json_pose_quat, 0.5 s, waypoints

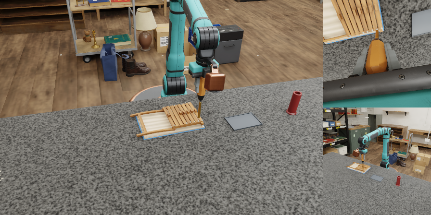R 593 -235 207, 0 1 -100, 27 96 0, 31. Base. Camera 1378 -928 855, -69 43 -58, 53 85 0
{"arm": {"position": [0.593, -0.235, 0.207], "rotation": [0.001, -0.137, -0.991, -0.002], "gripper": 0.031}, "base": [0.000, 0.000, 0.000]}

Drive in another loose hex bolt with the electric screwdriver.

{"arm": {"position": [0.594, -0.263, 0.203], "gripper": 0.000}}
